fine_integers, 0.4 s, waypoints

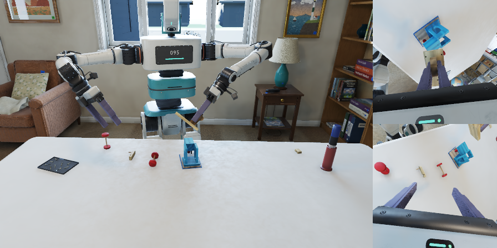R 468 -349 206, 8 51 -86, 77 52 38, 106. L 457 29 181, 15 -66 -73, 85 -29 44, 15. Base. Camera 1511 -280 642, -89 22 -40, 24 97 0
46836,-34891,20586,-12573,-25951,-7649,10635,45651,2905,18074,20672,12529,-2961,1459,0,0,0

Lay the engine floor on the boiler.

47825,-26890,24586,-12507,-24480,-9839,10135,48560,2170,21074,16602,10318,-4961,0,-41,-8,3
